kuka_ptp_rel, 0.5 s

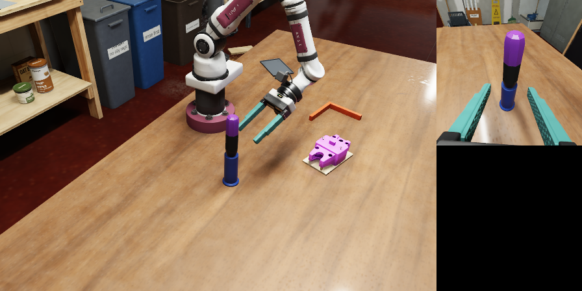R joints -1 35 123 -81 84 -45, 246 -186 910, -34 -80 -49, -92 40 -1, 62. Camera 630 -968 1528, -42 68 -61, 85 53 0

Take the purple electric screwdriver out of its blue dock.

PTP_REL {A1 0.62, A2 -0.07, A3 0.34, A4 0.02, A5 -0.68, A6 0.43}
GRIP(58.0)
